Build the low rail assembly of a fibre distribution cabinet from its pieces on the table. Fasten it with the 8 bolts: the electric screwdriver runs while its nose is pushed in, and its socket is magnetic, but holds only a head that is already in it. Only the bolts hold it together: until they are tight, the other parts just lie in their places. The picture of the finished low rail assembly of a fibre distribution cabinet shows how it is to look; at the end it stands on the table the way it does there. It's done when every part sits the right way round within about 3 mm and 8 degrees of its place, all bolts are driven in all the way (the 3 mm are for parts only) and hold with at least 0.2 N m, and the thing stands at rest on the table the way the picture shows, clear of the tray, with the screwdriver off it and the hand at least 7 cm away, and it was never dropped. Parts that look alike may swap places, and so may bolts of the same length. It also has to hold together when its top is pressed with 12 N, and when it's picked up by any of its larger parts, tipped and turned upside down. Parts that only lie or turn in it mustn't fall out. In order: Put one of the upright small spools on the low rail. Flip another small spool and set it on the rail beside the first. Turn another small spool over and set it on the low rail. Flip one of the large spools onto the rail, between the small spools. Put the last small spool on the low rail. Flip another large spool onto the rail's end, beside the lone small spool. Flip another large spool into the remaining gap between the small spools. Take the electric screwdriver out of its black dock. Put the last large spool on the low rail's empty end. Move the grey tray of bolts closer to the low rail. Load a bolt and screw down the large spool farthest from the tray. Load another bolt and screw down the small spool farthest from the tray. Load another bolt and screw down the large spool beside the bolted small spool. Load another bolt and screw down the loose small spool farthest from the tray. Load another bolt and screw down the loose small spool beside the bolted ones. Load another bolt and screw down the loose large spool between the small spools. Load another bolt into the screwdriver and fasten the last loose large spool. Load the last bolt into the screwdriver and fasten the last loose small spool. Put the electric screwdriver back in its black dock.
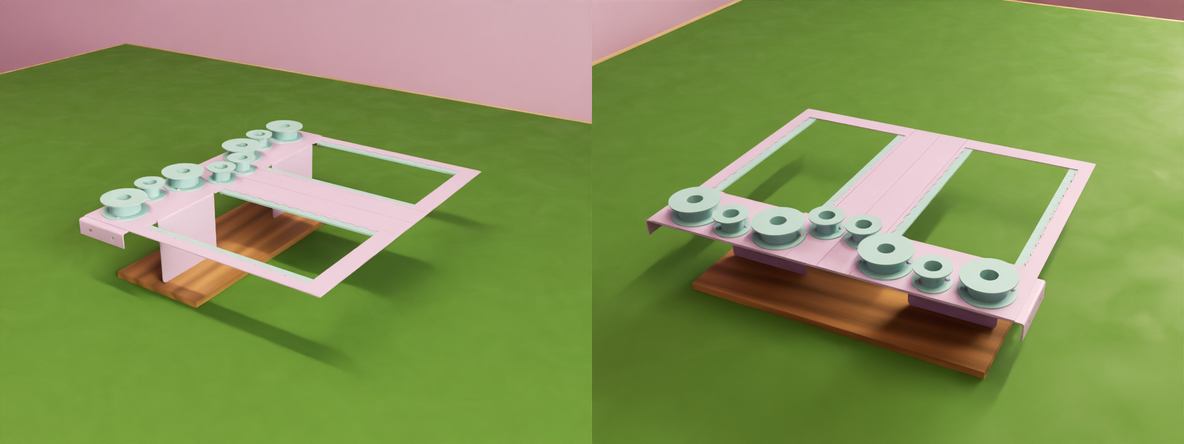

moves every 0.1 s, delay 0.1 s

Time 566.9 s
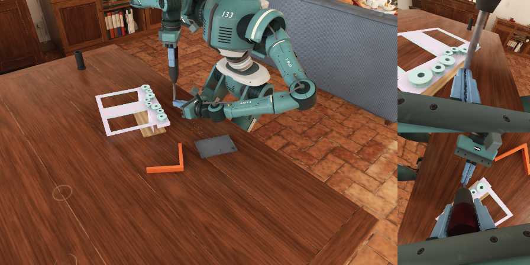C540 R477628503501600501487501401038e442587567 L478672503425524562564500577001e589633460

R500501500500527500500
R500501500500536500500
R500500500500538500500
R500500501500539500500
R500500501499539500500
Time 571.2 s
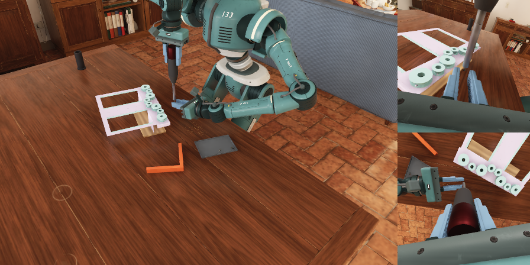C540 R477628503500600500411500545038e444579570 L478672503425523562564500577017e589633460

R500496501 L503499499
R499494501 L505499496
R489495502 L505499493499500499500
R476500504 L503499492498500498500
R463506507 L490499494494500493500
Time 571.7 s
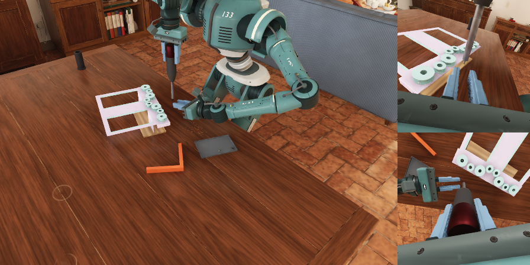C540 R474627503500600500410500545038e444578571 L479671501425524562564500577017e590632460

R457510508 L475499498491500488500
R463512507 L465498499489500487500
R475512504 L467501500490500487500
R489510502 L479504500493500491500
R497507501 L492506500
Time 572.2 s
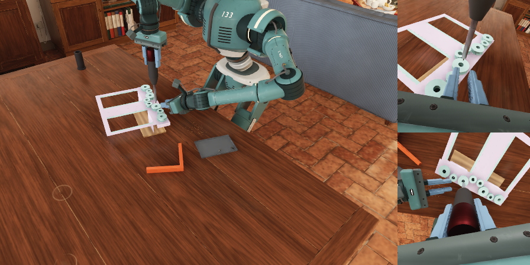C540 R457633507500600500411500545038e436583578 L466671501433548557564499577017e574620455

R501503500 L499506500e495497500
R501500500
hold
hold
hold
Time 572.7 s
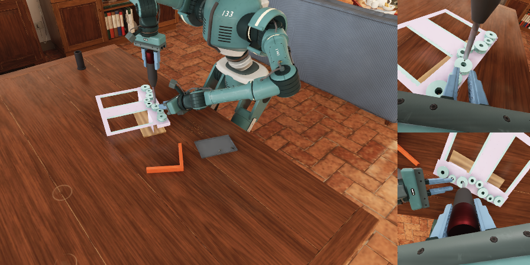C540 R457635507500600500411500545038e435583579 L465673501433549556564500577017e569617454

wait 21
R501499500 L499500501
R501500499 L497500502
R502502498 L495501504
R503503499 L491502507
R503504499 L489502509
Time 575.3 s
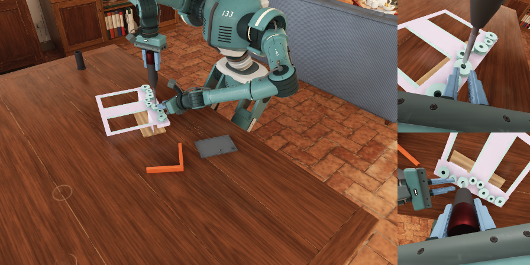C540 R457636506500600500410500545038e435584578 L463674502433549556564499577017e568617455

R501505500 L488503509
R499505500 L489503509
R499504500 L491503508
R500503500 L493503506
R501502500 L496503503
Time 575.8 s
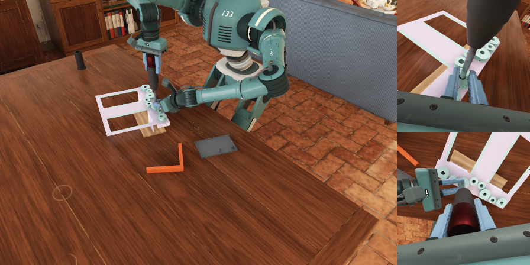C540 R457639506500600500410500545038e435585578 L458675506433549556564499577017e561618455

R500501500 L498504501
R500502500 L499503500
R501503500 L500502500
R501504500
hold
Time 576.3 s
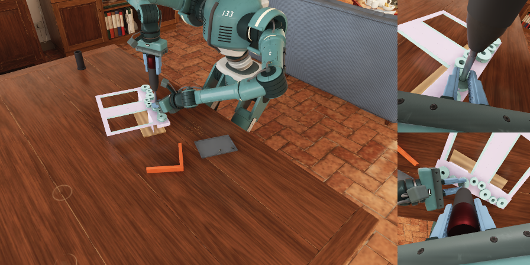C540 R458640506500600500411500545038e435585577 L457676507433549556564500577017e559619456

hold
L500502501
R500501500
hold
L501502500
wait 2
R499500499
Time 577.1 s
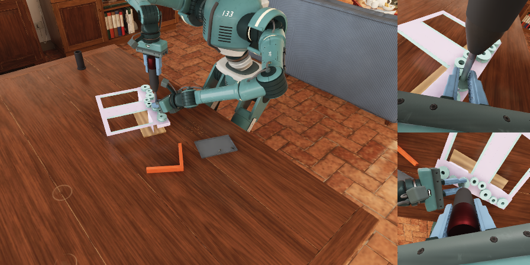C540 R458640506500600500411500545038e435586577 L457676507433549556564500577017e559619456

R499499499
hold
R499499499
hold
R499499499
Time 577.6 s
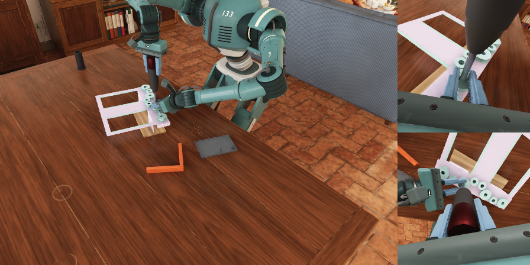C540 R458640506500600500410500545038e435586577 L457676507433549556564500577017e559619456

R500499499
hold
hold
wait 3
R500501500
R500502500
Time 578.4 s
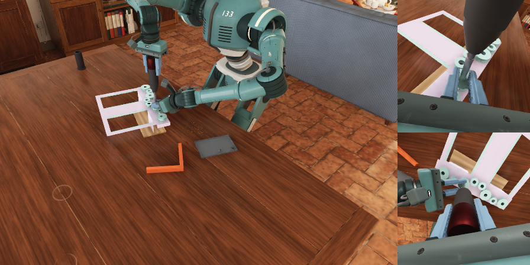C540 R457641506500600500411500545038e435586577 L457676507433549556564500577017e559619456

R500504500
hold
R500504500
hold
hold
